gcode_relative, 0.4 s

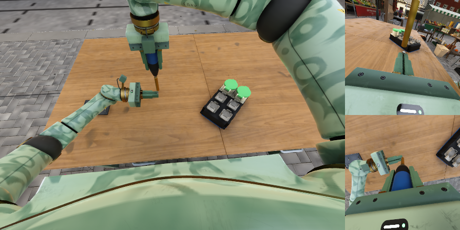R 491 30 274, 1 0 -100, 0 -100 0, 36. L 487 43 113, 0 -99 -11, -100 0 0, 3. Base. Camera 143 -6 559, 45 -4 -89, -9 -100 0

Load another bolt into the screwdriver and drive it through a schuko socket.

T1 G91 G1 X-4.3 Y2.3 Z-9.8 A0.0 B0.0 C0.0 S26.2
T2 G91 G1 X0.0 Y0.0 Z0.0 A0.0 B0.0 C0.0 S0.1
